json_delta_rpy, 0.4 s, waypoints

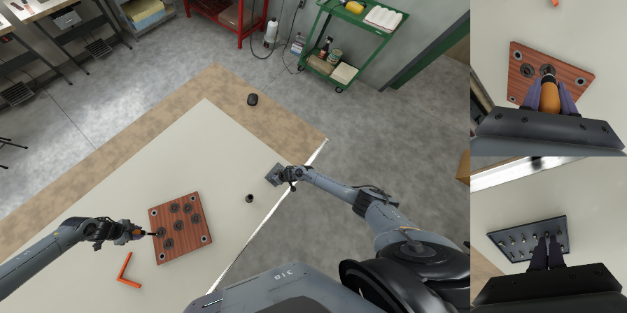R 361 -338 23, 19 9 -98, -45 89 0, 9. L 289 458 166, -18 -15 -97, 96 19 -21, 31. Base. Camera 213 -17 1023, 35 -11 -93, -30 -95 0

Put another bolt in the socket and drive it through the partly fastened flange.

{"right": {"position": {"x": -0.3, "y": 0.2, "z": -5.1}}, "left": {"position": {"x": -0.8, "y": -0.6, "z": -0.7}, "rotation": {"roll": 1.5, "pitch": -1.5, "yaw": 0.0}, "grip": 0.00}}
